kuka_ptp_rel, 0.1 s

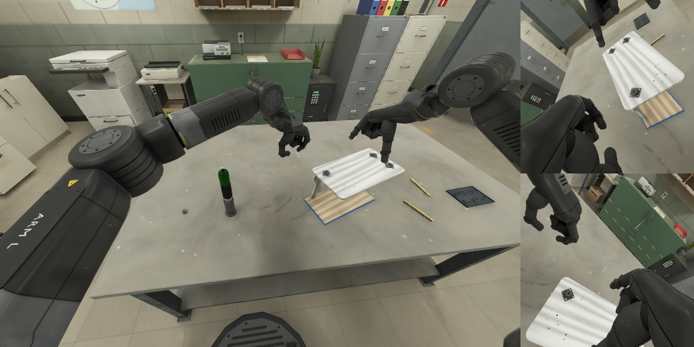R joints 79 72 -48 106 83 -83 16, 473 -361 1091, 0 0 -100, 97 26 1, 71, tips 15 -12 123, 15 105 124, 6 43 74, -10 40 66, -21 39 60. L joints 98 -2 -83 61 92 -61 -2, 536 -170 1033, 0 0 -100, -42 91 0, 17, tips 17 -25 106, 17 -69 108, 7 -44 74, -10 -40 66, -22 -39 59. Torso joints 276. Base. Head -7 40. Camera 104 -12 1371, 72 -9 -69, -12 -99 0

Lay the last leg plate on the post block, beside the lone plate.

R: PTP_REL {A1 -0.02, A2 -0.04, A3 -0.02, A4 -0.10, A5 -0.01, A6 0.02, A7 -0.07}
L: PTP_REL {A1 -0.03, A2 -0.09, A3 0.01, A4 -0.18, A5 0.03, A6 -0.01, A7 -0.11}
L: GRIP(17.0)
SET_base({forward 0.4, left 27.5, turn_left -0.01})
